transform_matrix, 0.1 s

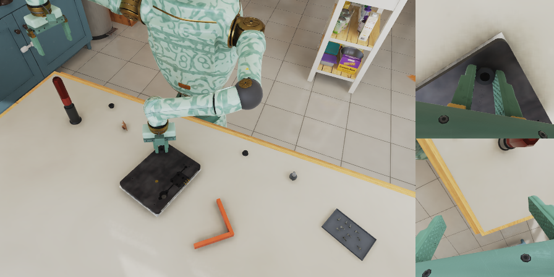R 400 -400 1052, 0 0 -100, 98 -20 0, 110. L 509 74 808, 1 0 -100, -51 86 0, 24. Base. Camera 1048 448 1671, -59 -21 -78, -39 92 4
right matrix: 0.196 0.981 -0.001 0.400 0.981 -0.196 -0.002 -0.400 -0.002 -0.001 -1.000 1.052; gripper: 0.110
left matrix: -0.862 -0.507 0.007 0.509 -0.507 0.862 0.001 0.074 -0.007 -0.003 -1.000 0.808; gripper: 0.024
base: 0.000 0.000 0.000

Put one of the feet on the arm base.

left matrix: -0.862 -0.506 0.008 0.509 -0.506 0.862 0.000 0.074 -0.007 -0.004 -1.000 0.806; gripper: 0.021
